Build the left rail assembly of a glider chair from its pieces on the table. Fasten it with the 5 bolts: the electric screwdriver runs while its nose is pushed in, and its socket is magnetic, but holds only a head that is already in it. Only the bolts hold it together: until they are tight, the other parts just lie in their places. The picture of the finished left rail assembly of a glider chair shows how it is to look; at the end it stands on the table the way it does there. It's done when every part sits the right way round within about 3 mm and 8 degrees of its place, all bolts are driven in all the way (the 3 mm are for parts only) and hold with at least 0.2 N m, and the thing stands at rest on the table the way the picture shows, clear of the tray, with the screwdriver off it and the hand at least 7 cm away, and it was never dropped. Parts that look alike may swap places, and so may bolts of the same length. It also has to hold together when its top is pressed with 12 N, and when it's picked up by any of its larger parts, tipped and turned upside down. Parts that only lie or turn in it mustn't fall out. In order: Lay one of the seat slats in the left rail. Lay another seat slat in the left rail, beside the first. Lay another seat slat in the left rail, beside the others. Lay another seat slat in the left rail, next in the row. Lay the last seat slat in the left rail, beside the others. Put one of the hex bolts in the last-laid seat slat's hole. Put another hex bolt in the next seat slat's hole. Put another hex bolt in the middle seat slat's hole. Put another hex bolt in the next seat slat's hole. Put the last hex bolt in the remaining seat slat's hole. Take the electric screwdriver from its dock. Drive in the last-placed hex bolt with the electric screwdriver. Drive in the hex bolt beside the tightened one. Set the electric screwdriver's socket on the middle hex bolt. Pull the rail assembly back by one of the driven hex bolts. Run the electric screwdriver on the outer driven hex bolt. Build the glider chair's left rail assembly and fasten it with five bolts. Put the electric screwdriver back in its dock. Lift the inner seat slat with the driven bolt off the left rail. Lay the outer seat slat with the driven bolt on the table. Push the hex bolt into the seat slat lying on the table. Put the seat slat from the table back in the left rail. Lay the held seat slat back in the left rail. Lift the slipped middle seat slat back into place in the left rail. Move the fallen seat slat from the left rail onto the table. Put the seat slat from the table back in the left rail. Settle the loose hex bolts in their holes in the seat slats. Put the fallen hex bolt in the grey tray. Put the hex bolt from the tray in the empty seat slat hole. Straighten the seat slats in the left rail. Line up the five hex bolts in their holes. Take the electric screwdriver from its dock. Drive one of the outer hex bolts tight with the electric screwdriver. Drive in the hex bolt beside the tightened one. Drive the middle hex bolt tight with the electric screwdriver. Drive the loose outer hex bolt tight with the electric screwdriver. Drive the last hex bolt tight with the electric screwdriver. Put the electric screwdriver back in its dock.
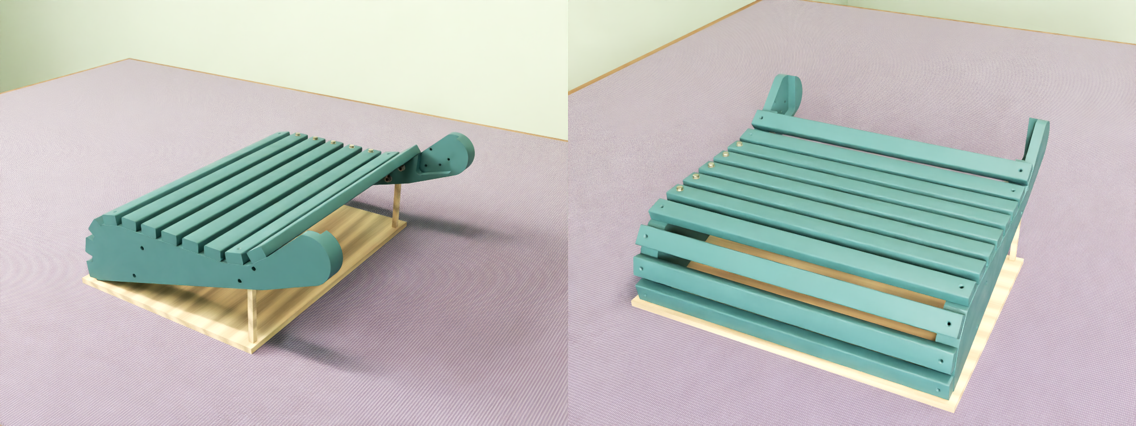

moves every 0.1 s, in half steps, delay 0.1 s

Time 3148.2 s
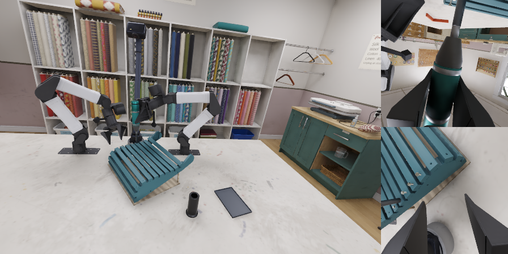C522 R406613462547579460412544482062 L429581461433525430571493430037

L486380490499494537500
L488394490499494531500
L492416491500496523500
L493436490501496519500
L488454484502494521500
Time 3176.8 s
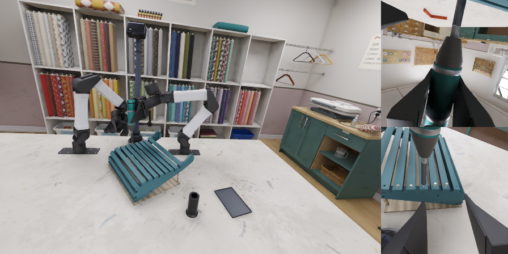C522 R413602467538543418424464446062 L425578456435525428573495432037

hold
hold
hold
hold
hold
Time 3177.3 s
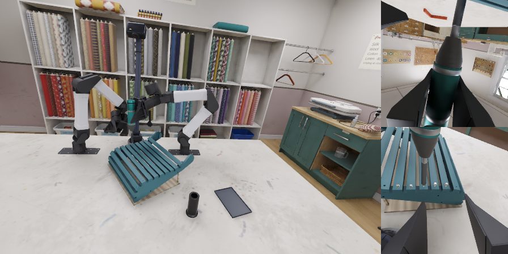C522 R413602467538543418424464446062 L425578456435525428573495432037

hold
hold
hold
hold
hold
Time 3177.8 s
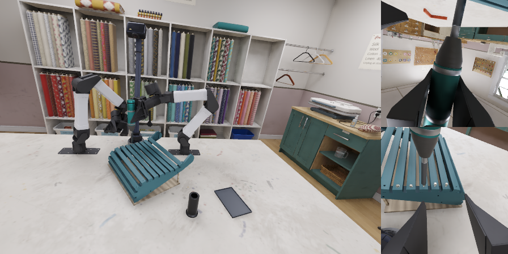C522 R413602467538543418424464446062 L425578456435525428573495432037

hold
hold
hold
hold
hold
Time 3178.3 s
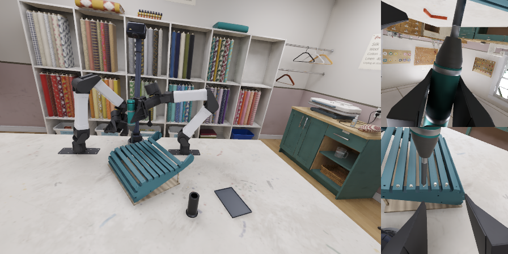C522 R413602467538543418424464446062 L425578456435525428573495432037

hold
hold
hold
hold
hold
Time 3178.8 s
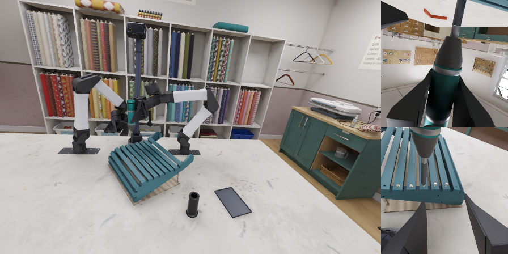C522 R413602467538543418424464446062 L425578456435525428573495432037

hold
hold
hold
hold
hold
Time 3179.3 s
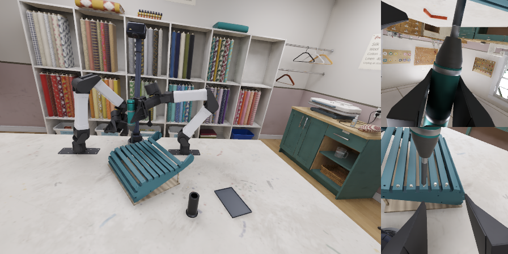C522 R413602467538543418424464446062 L425578456435525428573495432037

hold
hold
hold
hold
hold
